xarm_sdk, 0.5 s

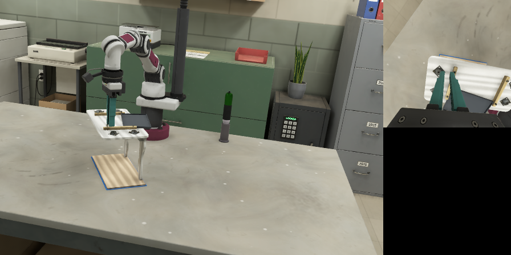R 537 6 225, 0 0 -100, -78 -63 1, 12. Camera 1778 473 669, -94 -15 -32, -19 98 9
arm.set_servo_cartesian([536.9, 6.1, 225.1, 179.7, 0.0, -50.9])
arm.set_gripper_position(128)

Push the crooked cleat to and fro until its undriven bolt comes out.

arm.set_servo_cartesian([536.9, 6.1, 216.9, 179.6, -0.1, -51.0])
arm.set_gripper_position(5)
